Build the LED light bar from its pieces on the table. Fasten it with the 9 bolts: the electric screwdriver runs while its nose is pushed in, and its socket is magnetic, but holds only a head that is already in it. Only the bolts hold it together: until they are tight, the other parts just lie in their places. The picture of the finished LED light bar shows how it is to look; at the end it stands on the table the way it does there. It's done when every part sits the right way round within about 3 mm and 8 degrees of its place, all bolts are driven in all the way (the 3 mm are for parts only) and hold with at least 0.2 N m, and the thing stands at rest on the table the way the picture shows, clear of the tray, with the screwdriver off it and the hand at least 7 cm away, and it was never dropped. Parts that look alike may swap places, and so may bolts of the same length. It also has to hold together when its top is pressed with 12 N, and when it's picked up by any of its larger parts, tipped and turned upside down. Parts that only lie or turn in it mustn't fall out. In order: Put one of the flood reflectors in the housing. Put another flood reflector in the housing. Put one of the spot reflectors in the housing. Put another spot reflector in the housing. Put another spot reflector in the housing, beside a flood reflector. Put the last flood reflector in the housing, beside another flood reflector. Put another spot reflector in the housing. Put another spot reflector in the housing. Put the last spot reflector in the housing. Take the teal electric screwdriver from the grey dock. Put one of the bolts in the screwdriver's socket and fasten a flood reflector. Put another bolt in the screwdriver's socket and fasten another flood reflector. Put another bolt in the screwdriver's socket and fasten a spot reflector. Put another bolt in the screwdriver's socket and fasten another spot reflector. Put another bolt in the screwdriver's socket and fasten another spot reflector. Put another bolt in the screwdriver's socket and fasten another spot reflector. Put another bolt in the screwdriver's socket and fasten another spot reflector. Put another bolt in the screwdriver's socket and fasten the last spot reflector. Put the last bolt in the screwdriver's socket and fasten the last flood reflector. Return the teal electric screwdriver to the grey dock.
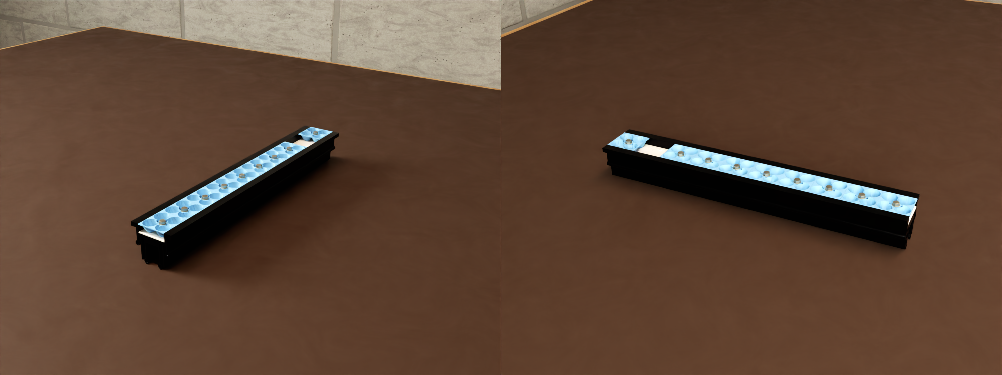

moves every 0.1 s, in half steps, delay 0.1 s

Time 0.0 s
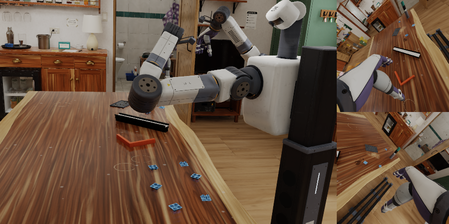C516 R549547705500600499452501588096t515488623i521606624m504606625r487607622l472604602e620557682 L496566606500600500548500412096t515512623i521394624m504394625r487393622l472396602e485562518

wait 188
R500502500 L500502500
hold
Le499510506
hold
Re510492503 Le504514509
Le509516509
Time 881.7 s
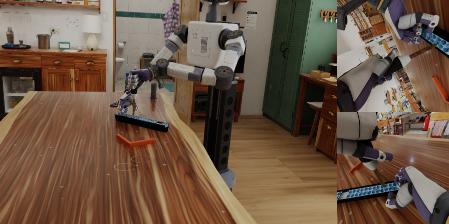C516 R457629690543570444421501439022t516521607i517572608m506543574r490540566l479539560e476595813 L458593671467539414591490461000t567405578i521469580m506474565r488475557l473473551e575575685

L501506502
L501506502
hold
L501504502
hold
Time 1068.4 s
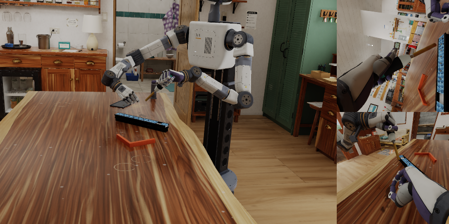C516 R466624722569571513529489405000t518541606i520553607m507545563r490543556l478542551e452573811 L496591677461553425583555496000t566404578i521468580m506474564r489475555l473472549e610612719

R522496445507568478500 L498502504
R523496449507568478500 L497502502
R523494449507568478500e503508545 L497502502
R524492451505564479500
R520492459503552483500
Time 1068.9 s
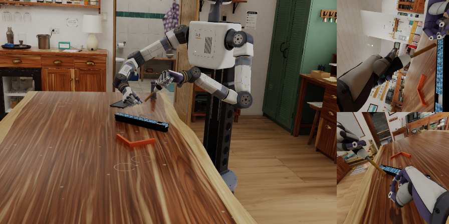C516 R471622708579557477474496403000t518541606i520553607m507545563r490543556l478542551e453576820 L495592678461553425583555496000t566404578i521468580m506474564r489475555l473472549e610612720

R515494472502536489500
R506494488501520494500
hold
R501500502
hold
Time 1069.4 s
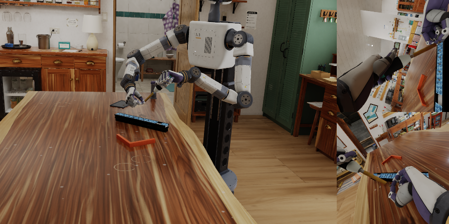C516 R473621703575552460453500412000t518541606i520553607m507545563r490543556l478542551e452575823 L495592678461553425583555496000t566404578i521468580m506474564r489475555l473472549e610612720

R502500499
hold
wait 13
Rt501505498
L500502503
L498504504
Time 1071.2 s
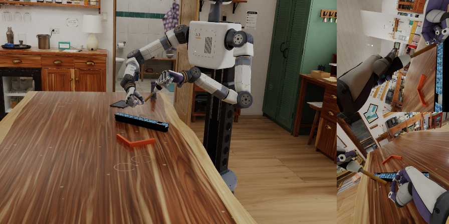C516 R473621703575552460453500412000t518541606i520553607m507545563r490543556l478542551e452575822 L495592677461553425583555496000t566404578i521468580m506474564r489475555l473472549e610612720

Rt501505497 L493506505
L493508505
L495508506
L497506507
L496502505
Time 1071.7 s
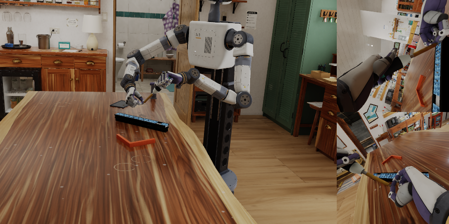C516 R473621703575552460453500412000t518541606i520553607m507545563r490543556l478542551e452575822 L494594678461553425583555496000t566404578i521468580m506474564r489475555l473472549e609612722

L494498502
L494496499
R500498500 L498498497
L499502496
L502504496
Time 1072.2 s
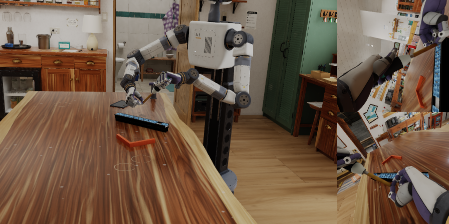C516 R473621703575552460453500412000t518541606i520553607m507545563r490543556l478542551e452575822 L493594679461553425583555496000t566404578i521468580m506474564r489475555l473472549e608612722

L504504502
L503504505
R501500502503496498500 L500500507500502500500
R501500502508492497500 L497498507498504501500
R500498500509488496500 L494496502495508503500
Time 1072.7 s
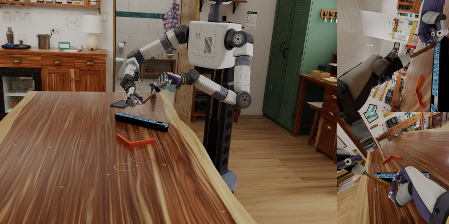C516 R473621703577552462455502411000t518541606i520553607m507545563r490543556l478542551e452574821 L493595679460553425583555495000t566404578i521468580m506474564r489475555l473472549e609612722

R499498498513486494500 L492496499492510506500
R500498497514482492500 L493496497491512504500
R500498497516480491500 L495498496491512504500
R500498497516480491500 L498498497489512505500
R500498497516480491500 L500500500489512505500
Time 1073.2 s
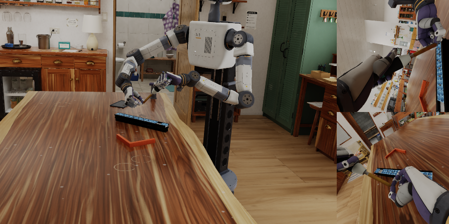C516 R473621703583551478467513407000t518541606i520553607m507545563r490543556l478542551e451573815 L492594679452547426580558484000t566404578i521468580m506474564r489475555l473472549e612611718

R502498499514480492500 L500500503489512505500
R502496499514482492500 L498498504489510505500
R502496499513486494500 L495496503491508504500
R500498497509488496500 L492496503494506502500
R503498498502496499500 L494500502
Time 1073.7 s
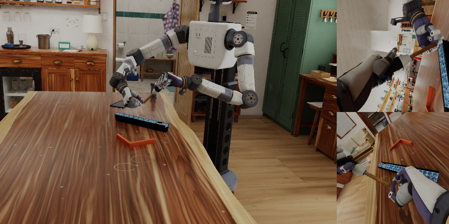C516 R473621704589545499485528405000t518541606i520553607m507545563r490543556l478542551e453571803 L491592679441537428575559470000t566404578i521468580m506474564r489475555l473472549e616609714

R503498498495506503500e494496512 L497502500502496499500
R503498500486516508500 L501504502509488496500
R504498502479524512500 L502506503514482492500
R505498504476530515500 L502506503516478491500
R505496504473534514500t502505497 L504506502516476491500
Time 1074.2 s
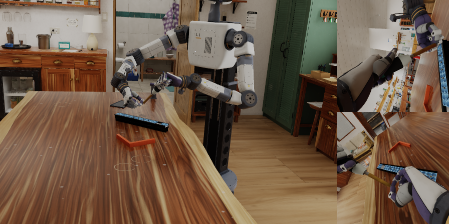C516 R473621703585550485473518405000t518541606i520553607m507545563r490543556l478542551e451572813 L491594679448544427579558479000t566404578i521468580m506474564r488475555l473472549e613611717

R506496501475530513500 L507506503520474490500
R506496501478526511500 L508508504522472489500e458512530
R504494499486518508500 L509506506523468488500e457504511
R503496500491510504500 L511508505527468486500e454498494
R502496499494506502500 L511504505527468486500e453490482
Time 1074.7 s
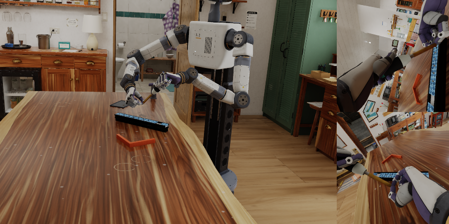C516 R473621703575553460453500412000t518541606i520553607m507545563r490543556l478542551e452575823 L494596679467559427585553505000t566404578i521468580m506474564r488475555l473472549e606612722

R500500500495506503500 L510504507525468487500e453486475
L505500507513482494500
R500500500500500500500 L498498504498500501500
R502500499502498499500 L494494499487516506500
R502500499503496498500 L493494497481526511500e549490465
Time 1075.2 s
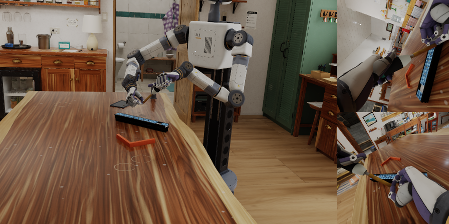C516 R473621703573552457451497413000t518540606i520553607m507545563r490543556l478542551e452575824 L496597680482569430586546524000t566404578i521468580m506474564r488475555l473472549e601610716

R502500499503496498500 L493490497477530512500
R502498499504496499500 L495486496475530513500
L498486497483522510500
R498500501502498499500 L502490496
L503492498
